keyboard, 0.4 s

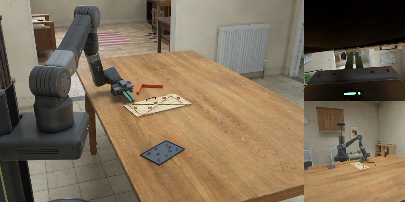R -100 634 1496, 54 34 -77, 83 -3 56, 6. Base. Camera 1420, 0 39 92, 100 0 0

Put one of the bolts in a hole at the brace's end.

> d2 x6
